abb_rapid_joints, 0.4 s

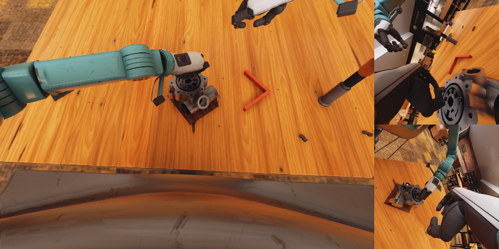R joints 91 45 -80 93 111 -59 -69, 532 -131 283, 35 12 -93, -23 97 3, 10, tips 17 30 107, 18 64 108, 7 44 74. L joints 64 33 -84 105 29 -33 16, 503 -6 136, 42 -16 -89, -32 89 -31, 1, tips 18 -35 106, 19 -55 108, 7 -45 63. Torso joints 321. Base. Head 3 66. Camera 122 3 593, 40 2 -92, 4 -100 0
T_ROB_R: MoveAbsJ [90.6,45.4,-80.1,93.2,110.6,-58.9,-68.9], vmax, fine, tool0;
T_ROB_R: g_MoveTo 9.5;
T_ROB_R: Set_thumb [17.3,29.5,106.7];
T_ROB_R: Set_index [17.6,64.4,108.0];
T_ROB_R: Set_middle [6.5,43.7,73.9];
T_ROB_L: MoveAbsJ [64.2,32.9,-83.8,104.6,29.1,-33.1,16.1], vmax, fine, tool0;
T_ROB_L: g_MoveTo 0.5;
T_ROB_L: Set_thumb [18.0,-34.6,106.4];
T_ROB_L: Set_index [19.0,-55.4,107.7];
T_ROB_L: Set_middle [6.6,-44.8,63.0];
Set_torso [320.9];
Set_base [0.0,0.0,0.0];
Set_head [2.5,66.4];

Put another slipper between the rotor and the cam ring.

T_ROB_R: MoveAbsJ [90.6,45.4,-80.1,93.2,110.5,-58.8,-68.8], vmax, fine, tool0;
T_ROB_R: g_MoveTo 9.4;
T_ROB_R: Set_index [17.8,64.0,107.9];
T_ROB_R: Set_middle [6.5,43.8,73.5];
T_ROB_L: MoveAbsJ [63.9,32.8,-83.9,104.2,28.9,-32.8,16.0], vmax, fine, tool0;
T_ROB_L: g_MoveTo 0.3;
T_ROB_L: Set_thumb [18.5,-38.2,104.9];
T_ROB_L: Set_index [19.7,-51.0,105.1];
T_ROB_L: Set_middle [6.6,-44.9,63.0];
